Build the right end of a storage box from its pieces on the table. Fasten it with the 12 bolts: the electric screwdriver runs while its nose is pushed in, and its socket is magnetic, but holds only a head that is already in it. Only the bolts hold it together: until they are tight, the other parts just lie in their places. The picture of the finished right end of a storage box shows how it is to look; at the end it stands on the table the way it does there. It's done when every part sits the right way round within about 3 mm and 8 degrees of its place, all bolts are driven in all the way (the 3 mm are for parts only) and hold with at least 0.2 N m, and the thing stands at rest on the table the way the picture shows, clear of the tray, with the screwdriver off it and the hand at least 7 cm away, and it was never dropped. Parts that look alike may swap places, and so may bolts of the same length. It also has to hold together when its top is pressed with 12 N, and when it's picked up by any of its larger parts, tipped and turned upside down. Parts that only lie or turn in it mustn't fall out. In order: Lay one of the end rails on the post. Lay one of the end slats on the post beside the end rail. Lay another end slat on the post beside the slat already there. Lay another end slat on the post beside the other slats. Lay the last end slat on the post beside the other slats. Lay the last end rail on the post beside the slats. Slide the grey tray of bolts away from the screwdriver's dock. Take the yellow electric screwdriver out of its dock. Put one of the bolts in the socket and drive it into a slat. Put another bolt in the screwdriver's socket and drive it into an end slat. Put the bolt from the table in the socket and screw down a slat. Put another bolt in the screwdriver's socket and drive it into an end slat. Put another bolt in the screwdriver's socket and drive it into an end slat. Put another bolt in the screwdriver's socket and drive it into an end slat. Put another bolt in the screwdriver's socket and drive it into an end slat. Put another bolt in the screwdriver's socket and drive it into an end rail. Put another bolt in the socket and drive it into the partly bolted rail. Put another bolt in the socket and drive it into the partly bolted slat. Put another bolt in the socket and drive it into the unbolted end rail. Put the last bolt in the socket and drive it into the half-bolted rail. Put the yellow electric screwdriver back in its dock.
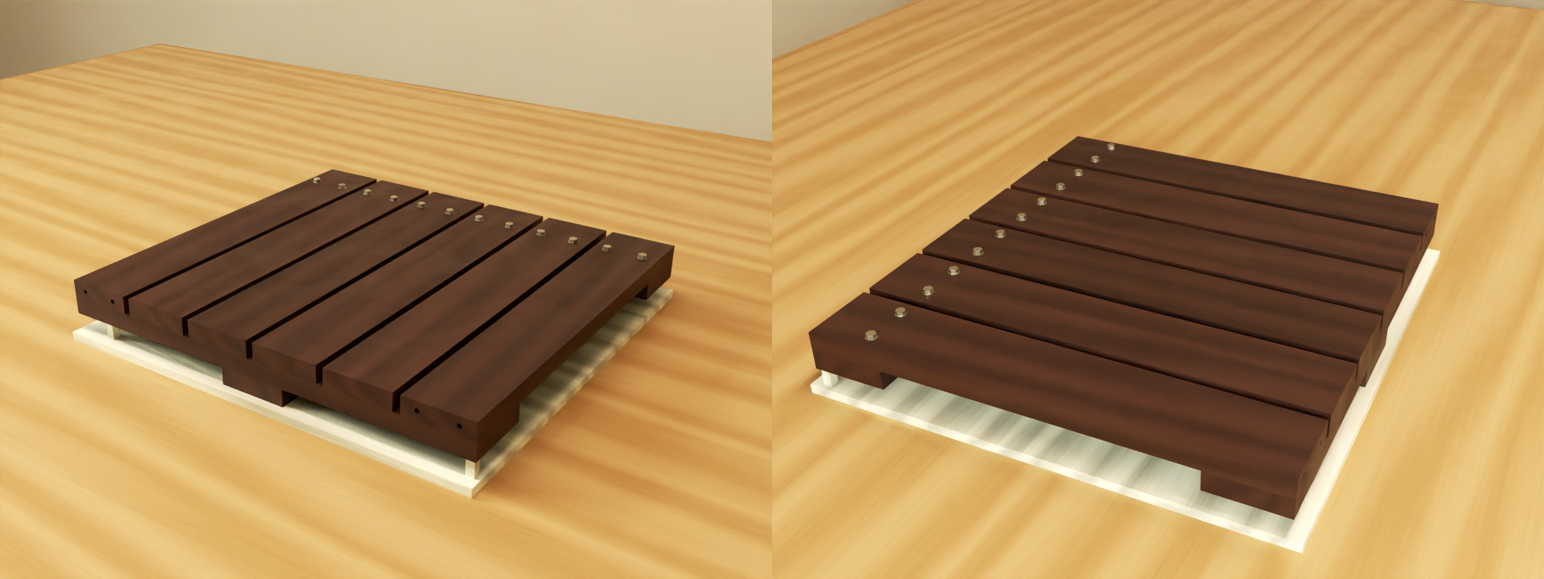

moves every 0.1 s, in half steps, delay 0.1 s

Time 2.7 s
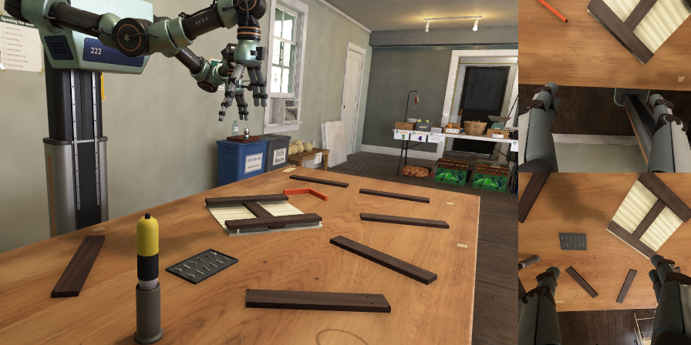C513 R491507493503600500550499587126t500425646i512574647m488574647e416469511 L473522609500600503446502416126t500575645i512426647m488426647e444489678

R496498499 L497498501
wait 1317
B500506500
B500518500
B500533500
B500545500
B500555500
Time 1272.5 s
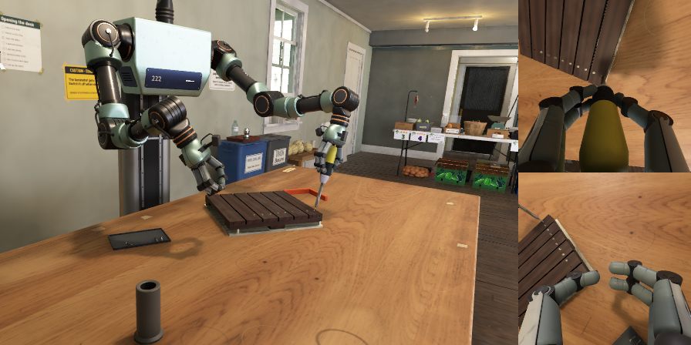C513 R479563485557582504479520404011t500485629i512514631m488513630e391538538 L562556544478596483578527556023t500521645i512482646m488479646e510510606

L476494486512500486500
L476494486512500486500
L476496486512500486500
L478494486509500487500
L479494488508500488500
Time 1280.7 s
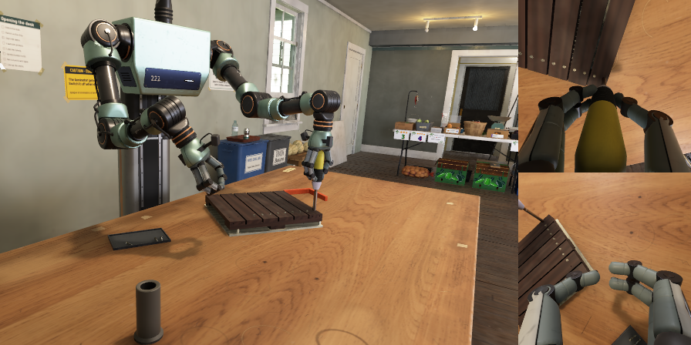C513 R479563485557582504479520404011t500485629i512514631m488513630e391538537 L553560537496600500581503558023t500520645i512482646m488478646e498512597

hold
L498518503
hold
hold
hold
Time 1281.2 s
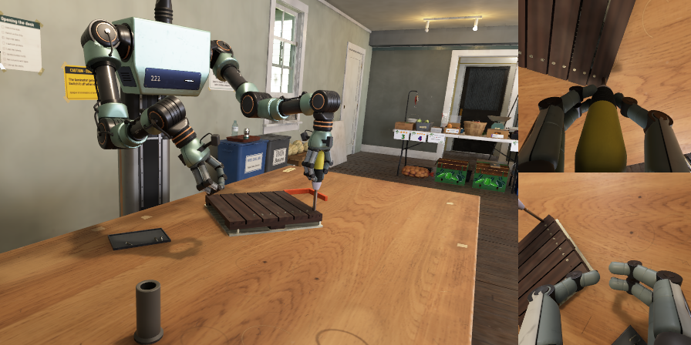C513 R479563485557582504479520404011t500485629i512514631m488513630e391538537 L553560537496600500581503559023t500520645i512482646m488478646e498512597

hold
hold
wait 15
L498516506
L498510506
L499506504500502500500
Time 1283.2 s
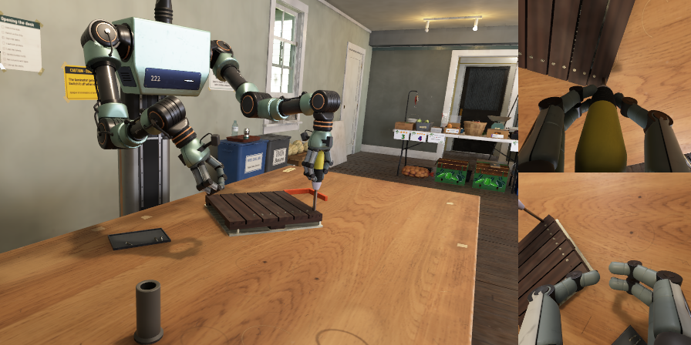C513 R479563485557582504479520404011t500485629i512514631m488513630e391538537 L553560538496600500581503558023t500520645i512482646m488478646e498512597

L499502504m500517494
L499496504500502500500
L499494504500502500500
L499492504
L498490503
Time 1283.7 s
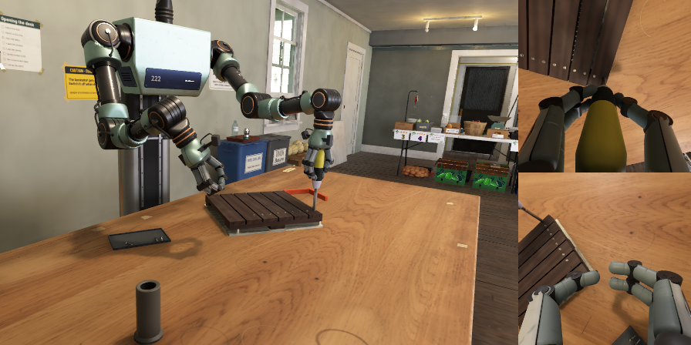C513 R479563485557582504479520404011t500485629i512514631m488513630e391538537 L553559538496600500582503557023t500520645i512482646m488478646e498513597

L500478500
L502464497m500518494
L503456495
L502458497
L501472498
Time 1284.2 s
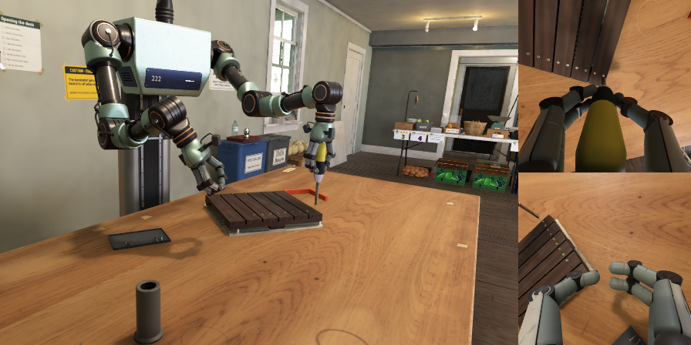C513 R479563485557582504479520404011t500485629i512514631m488513630e391538538 L554552537496600500582503557023t500520645i512482646m488478646e499510596

hold
L499496502
Li500516494
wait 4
L498496503
hold
hold
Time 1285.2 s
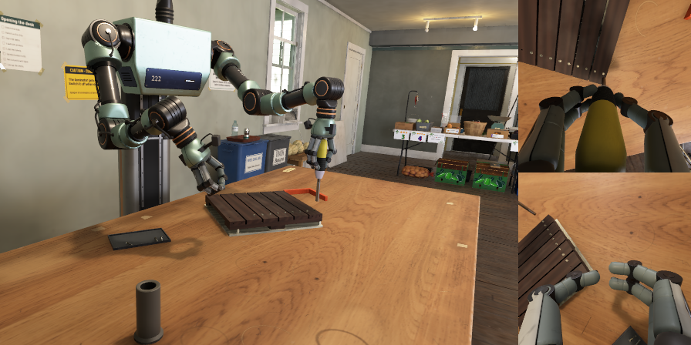C513 R479564485557582504479520404011t500485629i512514631m488513630e391538538 L555551536496600500582503557023t500520645i512482646m488478646e500509595

hold
hold
hold
hold
hold
hold
hold
hold
hold
Lt500480492
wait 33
R494498498502504501500 L502494504
R486500493506512506500 L512492508497500498500
R469502484514524512500t500501500i500499500 L529488514490498493500
R452506475523542520500t500504498i500496499m500497499 L548482525483494489500
R439510469530554527500t500509496i500493497m500493497 L565472532477492487500
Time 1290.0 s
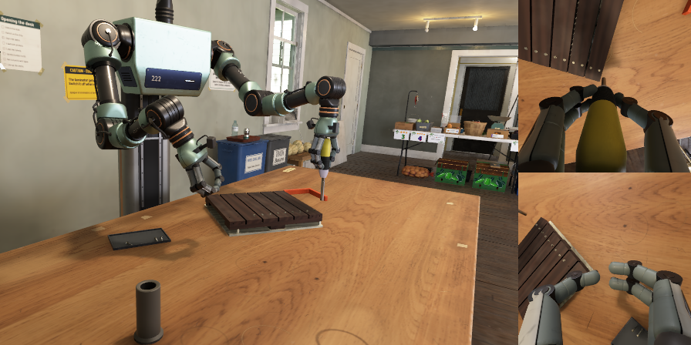C513 R473565481550586503460526412009t500486629i512513630m488513630e389538535 L561549539501600494581503558023t500520645i512482646m488478646e502511599

R434510466532562528500t500512493i500490495m500490495 L578468538474492485500
R431510463530566527500t500509495m500492496 L584466539472492484500
R430512465527570528500t500496504i500503503m500503503 L578472538474492485500
R428512464524572528500t500493505i500505504 L565474532477494487500
R426514460522576529500 L545480523482496491500
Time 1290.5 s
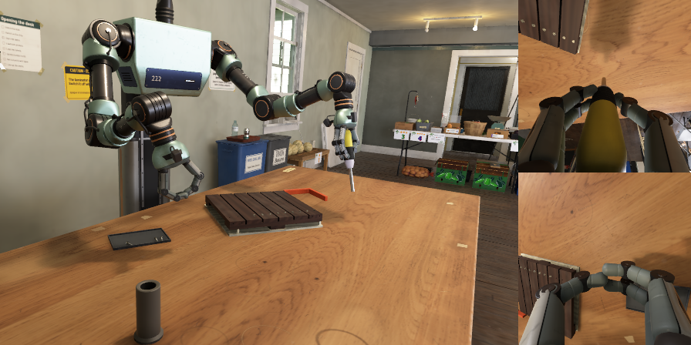C513 R455568471529596503413528460000t500492628i512508630m488508629e384535528 L581541548514595472578507562023t500520645i512482646m488479646e511514613

R423514456519580529500 L526486515490496493500
R427516458514580529500m500501500 L510492507495498497500
R430516461511578527500 L501492503
R434514466508574524500
R442510471506564521500
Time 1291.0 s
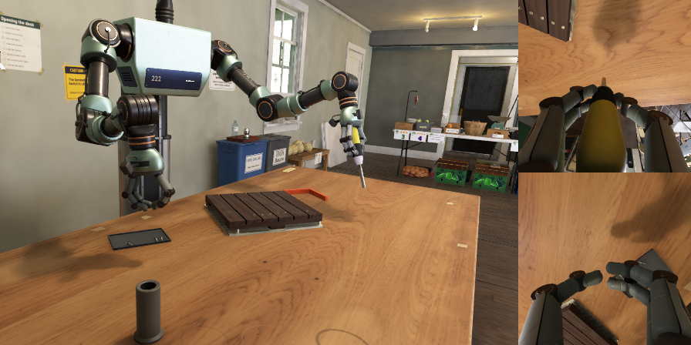C513 R438573460509600503404507525004t500489629i512510631m488510631e382532522 L585540550517593467577508563023t500520645i512482646m488479646e513514616

R458506480503546514500
R472502488501528510500
R486500496499512504500
hold
R499498502500500500500
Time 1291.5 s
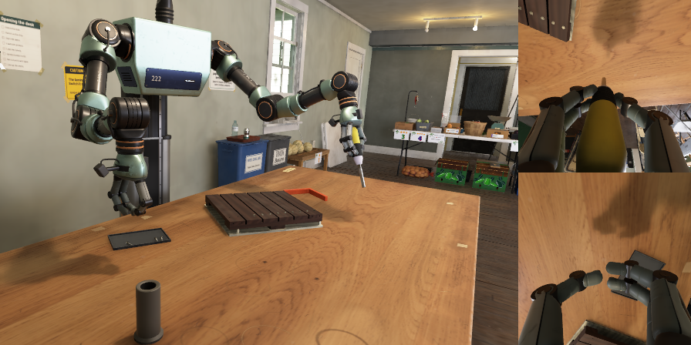C513 R430575456500600504415498553004t500489629i512510631m488510631e380530519 L585540550517593467577508563023t500520645i512482646m488479646e512514616

hold
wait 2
B497499502
B488495508
B473490517
B459484526
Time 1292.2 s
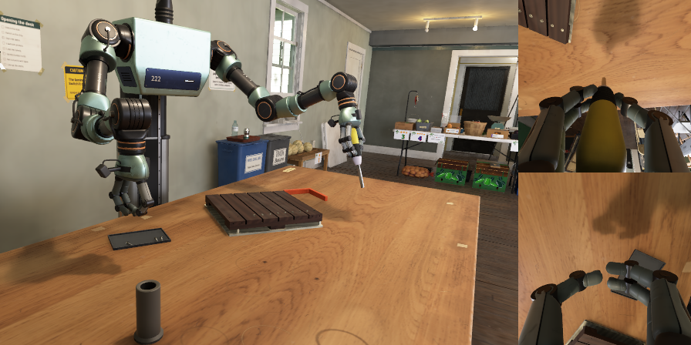C513 R430575457499600504414497552004t500489629i512510631m488510631e380530519 L584541554517593468576508564023t500520645i512482646m488479646e511514618

R487492508 L486486510 B450480533
B447479535
B447479535
B453481531
B465485524
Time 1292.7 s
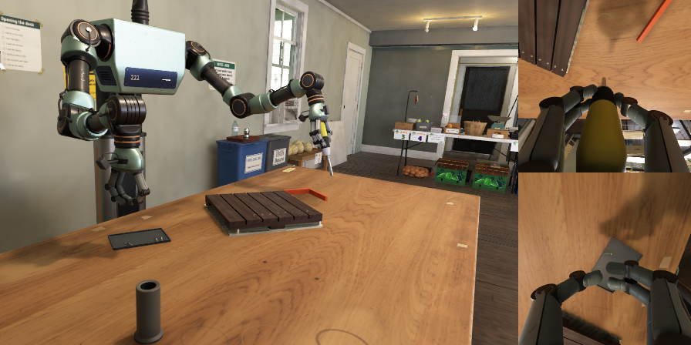C513 R421574475500600504408498540004t500489629i512510631m488510631e364530530 L561539591522593470567508574023t500520645i512482646m488479646e481514645

B477491516
hold
hold
hold
hold
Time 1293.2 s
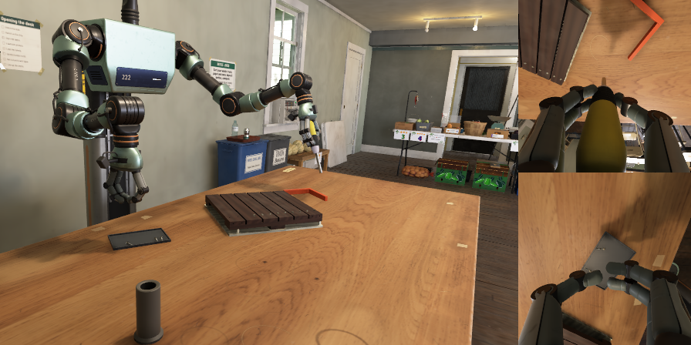C513 R420575478499600504407498538004t500489629i512510631m488510631e361530531 L557540597522593471565508576023t500520645i512482646m488479646e474514650

hold
hold
hold
hold
hold
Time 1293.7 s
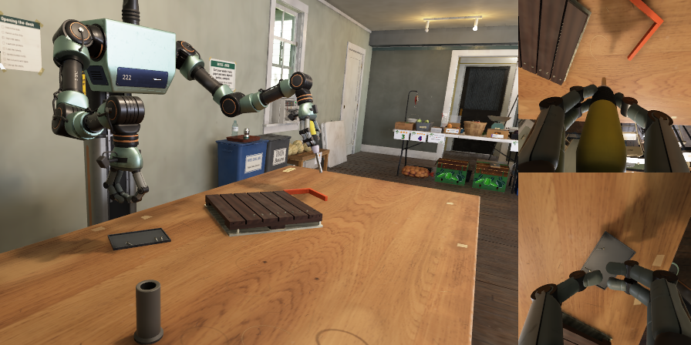C513 R420574478499600504407498538004t500489629i512510631m488510631e361530531 L557540598523593471565508576023t500520645i512482646m488479646e474514650

hold
hold
hold
hold
hold
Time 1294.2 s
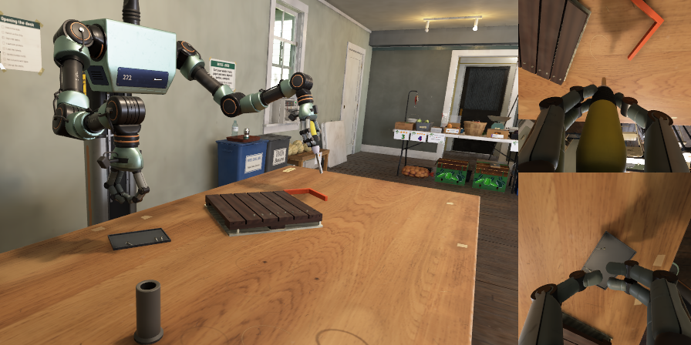C513 R420575478499600504407498538004t500489629i512510631m488510631e361530531 L557540598523593471565508575023t500520645i512482646m488479646e474514650

hold
hold
hold
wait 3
R497502501 L496500502
R497516501e506516499 L496514502e502514497
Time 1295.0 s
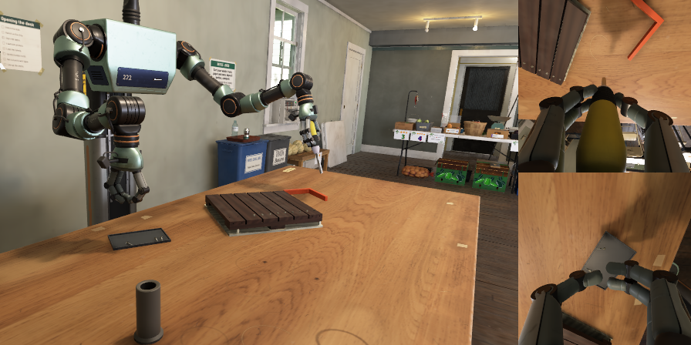C513 R420575478499600504407498538004t500489629i512510631m488510631e361530531 L557540598523593471565508575023t500520645i512482646m488479646e474514650

R496532502e506534499 L496530502e502532497
R498544503e506548499 L499544502e502546497
R499548502e506552499 L500546500e502548497
R499548502e506550499 L497544501e502548497
R497538501e504542498 L496534502e503540495
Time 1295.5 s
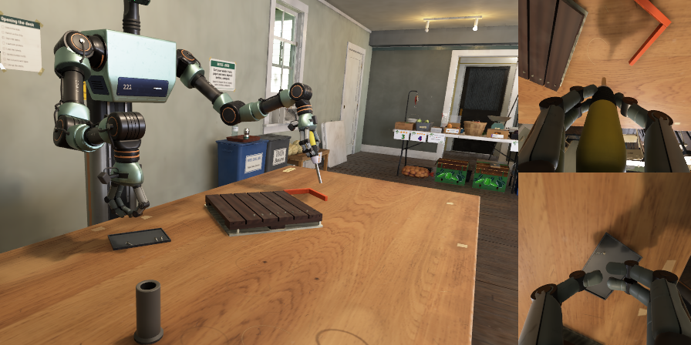C513 R420587478499600504407498538004t500489629i512510631m488510631e361541532 L557552597523593471565508576023t500520645i512482646m488479646e474526650

R497520501 L496518502
hold
hold
hold
Li500516493
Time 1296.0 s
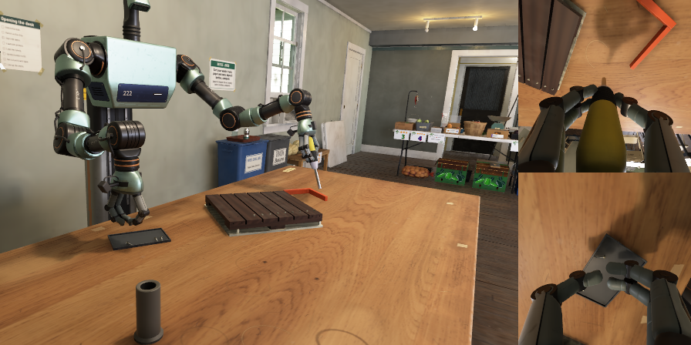C513 R420589478499600504407498538004t500489629i512510631m488510631e361544531 L557555598523593471565508576023t500520645i512482646m488479646e474529650

L499496502
R499498502
hold
hold
hold
hold
hold
hold
hold
hold
hold
hold
Li500516494
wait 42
R498510499
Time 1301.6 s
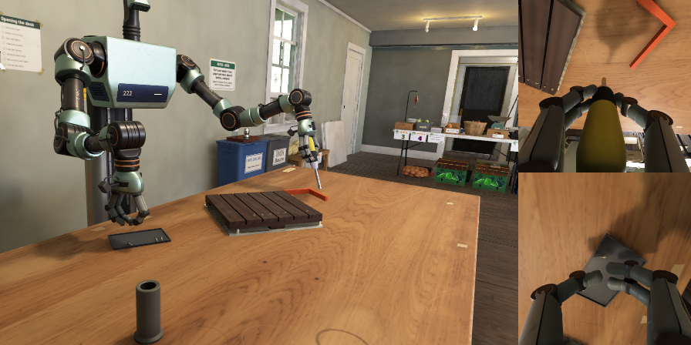C513 R420590478499600504407498538004t500489629i512510631m488510631e361544531 L557555598523593471565508576023t500520645i512482646m488479646e474529650

R495526497500498500500
R496540495500496500500
R494546494498496499500
R495538497
R494528501500498500500
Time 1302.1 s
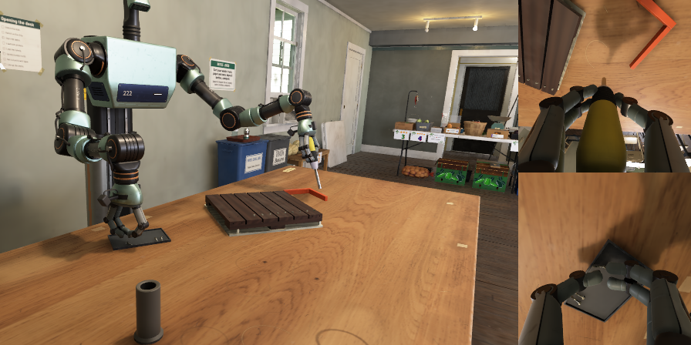C513 R419600477499600504407498536004t500489629i512510631m488510631e361545532 L557555598522593471565508576023t500520645i512482646m488479646e474529650

R496514502
R494504501
R491500503
R488498504
R485496504
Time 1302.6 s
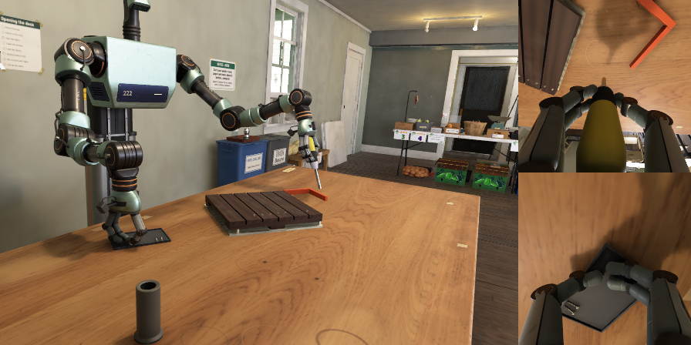C513 R418602477499600504406498535004t500489629i512510631m488510631e360546533 L557555598522593471565508575023t500520645i512482646m488479646e474529650

R484496506
R484498509
R486498507
R484498506
R484496506
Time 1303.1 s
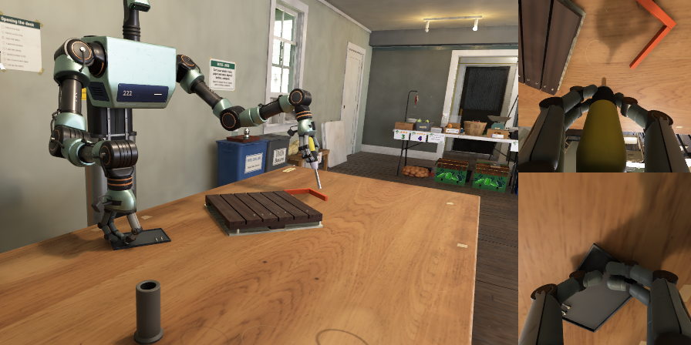C513 R415602479499600504406498535004t500489629i512510631m488510631e356547534 L557555598522593471565508576023t500520645i512482646m488479646e474529650

R489490505
R497482505
R502470508
R503456514
R502452518
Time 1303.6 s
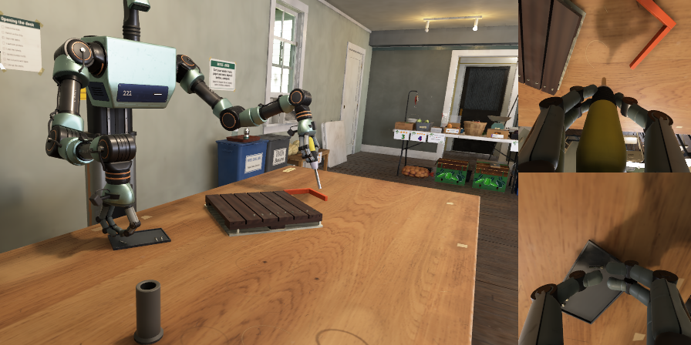C513 R414596480499600504406498535004t500489629i512510631m488510631e354547534 L557555598522593471565508576023t500520645i512482646m488479646e474529650

R501456520
R500472514
R500486507
hold
hold
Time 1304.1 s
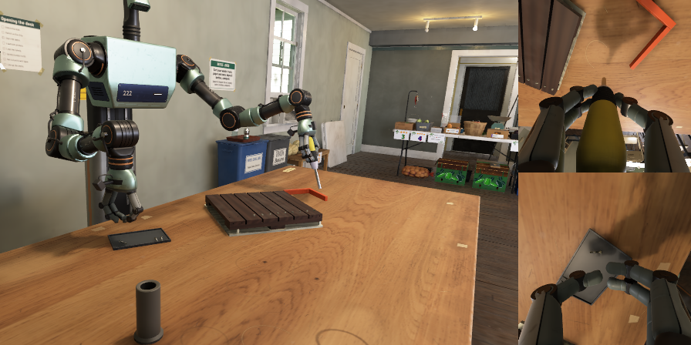C513 R414590483499600504406498535004t500489629i512510631m488510631e354548534 L557555598523593471565508576023t500520645i512482646m488479646e474529650

hold
hold
hold
hold
hold
hold
hold
hold
hold
hold
Lm500518493
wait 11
R499498502500498500500
R500496500498484499500
R502494501498466499500
R506492502500438500500
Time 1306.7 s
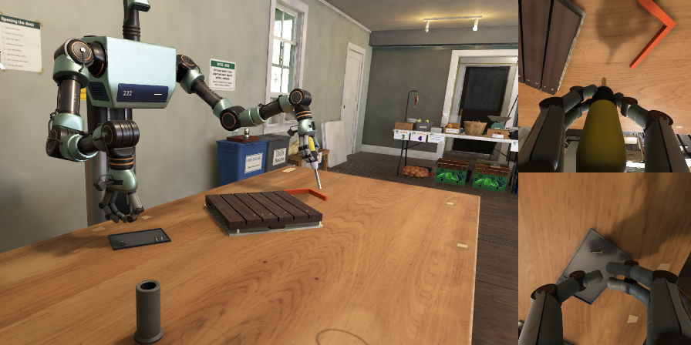C513 R415589483499600503404498527004t500489629i512510631m488510631e354548534 L557555598523593471565508576023t500520645i512482646m488479646e474529650

R509490504500414500500
R512490503500404500500
R512490503500400500500
R512490503500398500500
R511490505501396498500
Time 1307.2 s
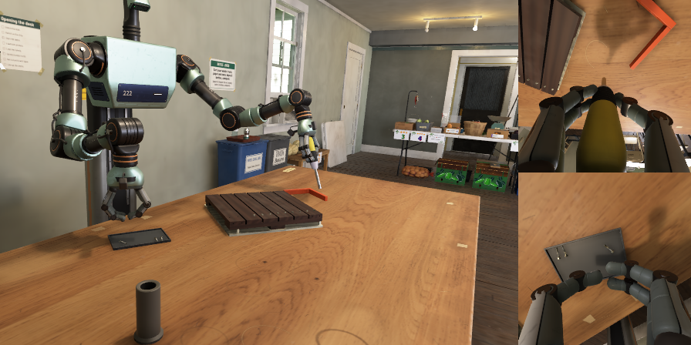C513 R418588484496600502414498450004t500489629i512510631m488510631e358547534 L557555598523593471565508576023t500520645i512482646m488479646e474529650

R511490505501396498500
R512490503500398500500
R511490502498404499500
R509492504498408499500
R509494504500412500500
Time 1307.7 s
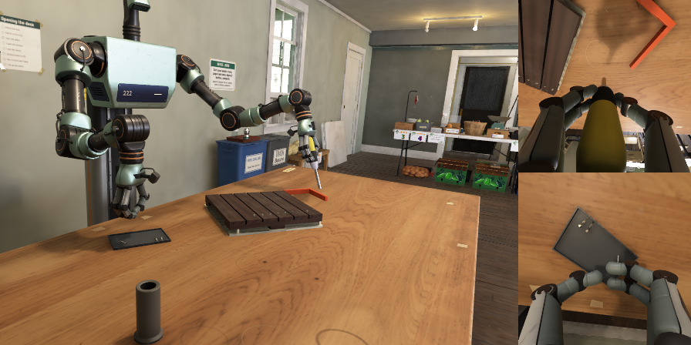C513 R420586486496600499479498402004t500489629i512510631m488510631e361546535 L557555598523593471565508576023t500520645i512482646m488479646e474529650

R509494504500416500500
R509496504500410500500
R509496504500408500500
R511496505500406500500
R509496504501406498500
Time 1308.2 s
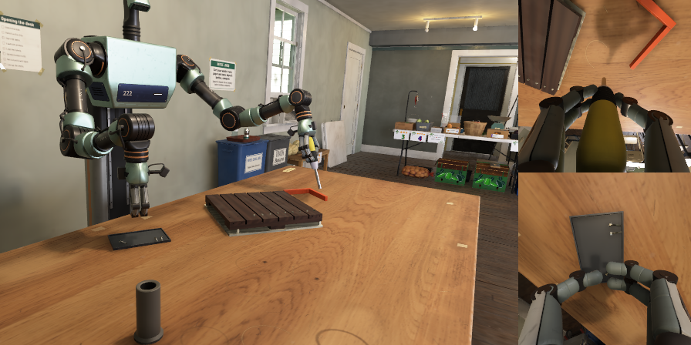C513 R423585486498600497564498423004t500489629i512510631m488510631e365546535 L557555598523593471565508576023t500520645i512482646m488479646e474529650

R509498504501408498500
R509500504498408499500
R509500504498406499500
R509500504500410500500
R511502505500410500500
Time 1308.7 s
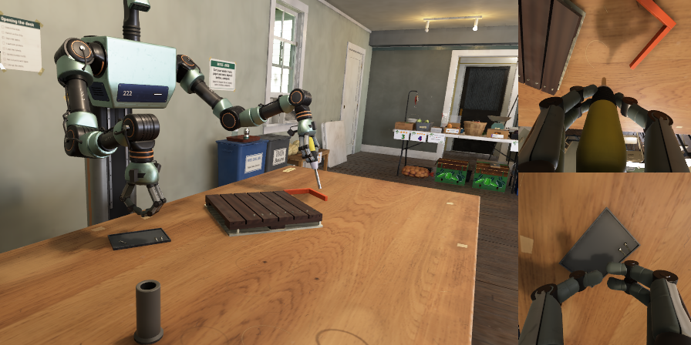C513 R426585486502600497600498497004t500489629i512510631m488510631e367545536 L557555598523593471565508576023t500520645i512482646m488479646e474529650

R511502505500414500500
R509502504500412500500
R509502504498408499500
R508502506498408499500
R508504506500408500500
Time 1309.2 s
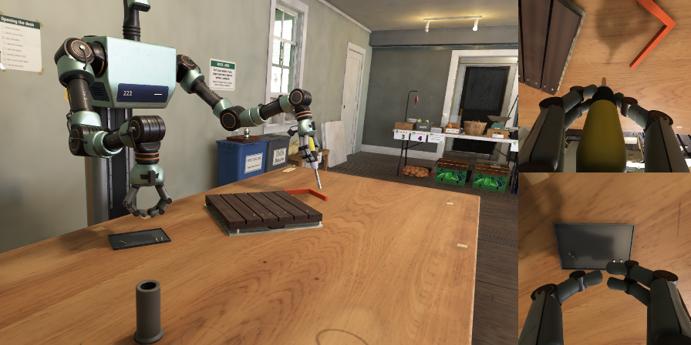C513 R429586486504600499570498571004t500489629i512510631m488510631e370545537 L557555598522593471565508576023t500520645i512482646m488479646e474529650

R509504504500406500500
R509504504500408500500
R509504504500412500500
R509506504500414500500
R509506504498416499500
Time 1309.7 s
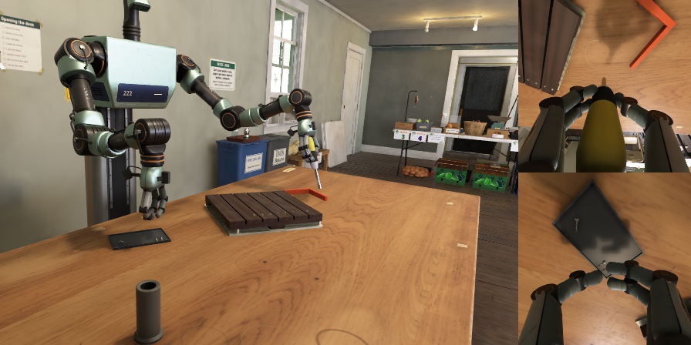C513 R433588487503600502494498600004t500489629i512510631m488510631e373544538 L557555598523593471565508576023t500520645i512482646m488479646e474529650

R509506504498418499500
R507504504500434500500
R503500502500454500500
R500498500500480500500
R500498500500494500500
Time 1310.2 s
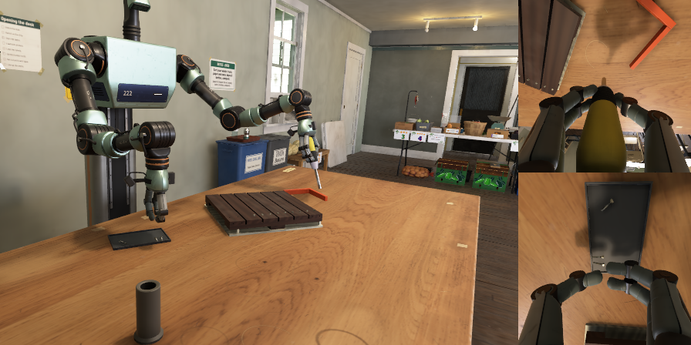C513 R436590488501600503440498580004t500489629i512510631m488510631e375544539 L557555598522593471565508575023t500520645i512482646m488479646e474529650

hold
hold
hold
R496498502
hold
hold
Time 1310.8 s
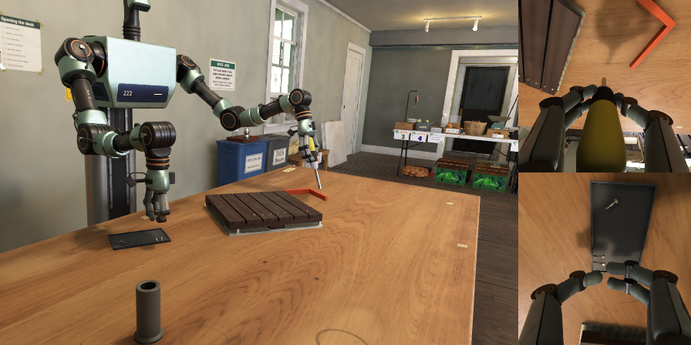C513 R436590488501600503440498580004t500489629i512510631m488510631e375544539 L557555598522593471565508575023t500520645i512482646m488479646e474529650

hold
hold
hold
Lt500480492
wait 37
R497500501
R497512498501504498500
R495530497501506498500
R493542496498508499500
R493544496498508499500
R495536497500506500500
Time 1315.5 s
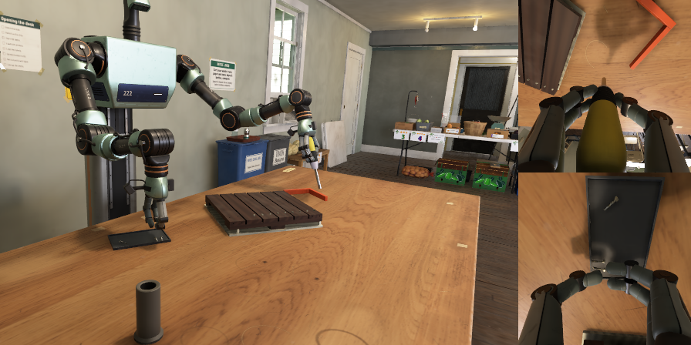C513 R435597487502600503443498582004t500489629i512510631m488510631e374544539 L557555598522593471565508575023t500520645i512482646m488479646e474529650

R496524499
R498510503
R497506505
R494500508
R489498512
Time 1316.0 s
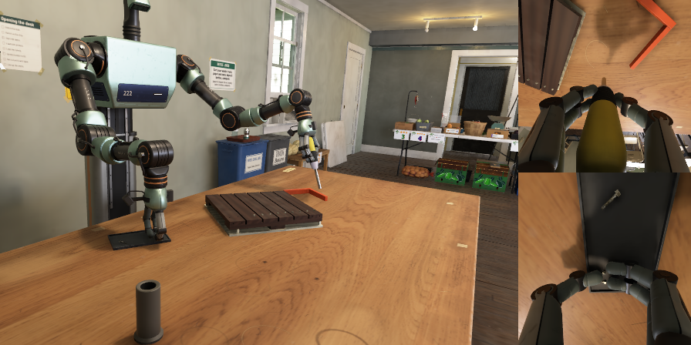C513 R435602487501600503445498583004t500489629i512510631m488510631e374544539 L557555598522593471565508575023t500520645i512482646m488479646e474529650

R488498514
R491498513
R492498512
R492498512
R491498513t500499501
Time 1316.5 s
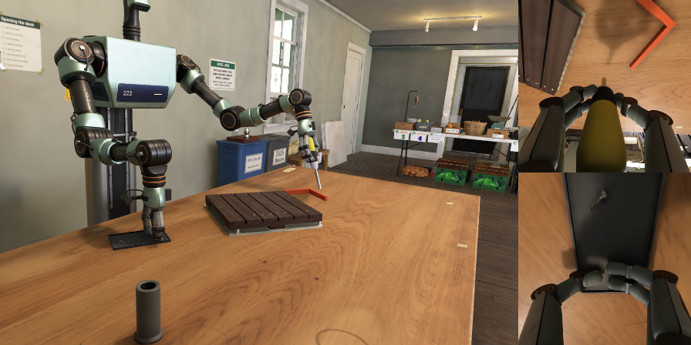C513 R433602490502600503445498583004t500489629i512510631m488510631e371547542 L557555598522593471565508576023t500520645i512482646m488479646e474529650

R490496515
R492490509
R494484501499506497500
R498482496499532497500
R498484496501564496500
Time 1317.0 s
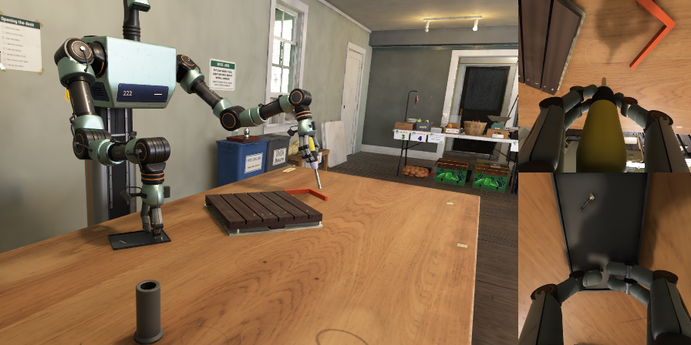C513 R432600492503600503449499586005t500488630i512510631m488510631e369548543 L557555598522593471565508575023t500520645i512482646m488479646e474529650

R499484494501584496500
R497484493500594493500
R498484492500600493500
R498486492503604492500
R500486493506606492500
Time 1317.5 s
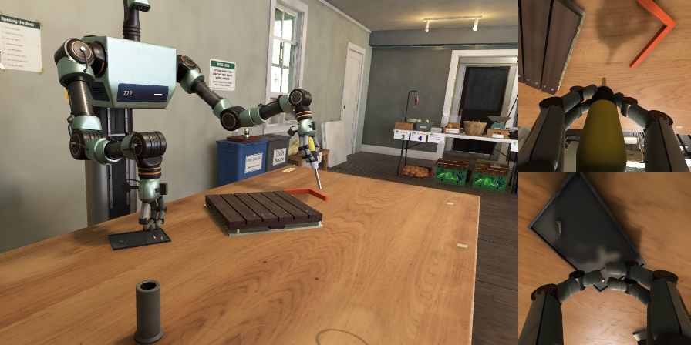C513 R431597490508600499517500599005t500488630i512510631m488510631e367549542 L557555598522593471565508575023t500520645i512482646m488479646e474529650

R498486492507606490500
R498486492507602490500
R497486493507600490500
R499486494508600491500
R499484494509600489500
